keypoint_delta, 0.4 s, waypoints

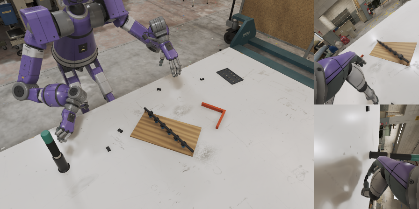R -459 815 623, -71 61 -35, 44 -1 -90, 9, tips 17 30 106, 18 64 107, 6 45 63, -10 43 56. L 58 648 941, 0 100 0, -61 0 80, 96, tips 15 12 123, 21 -106 124, 4 -106 125, -13 -107 122. Base. Camera 1596, 0 69 72, 100 -1 0

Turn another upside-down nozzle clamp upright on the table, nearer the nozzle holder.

R473464525582567518581569539t500503498i500495498m500500500r500500500 L500500500 B500500500
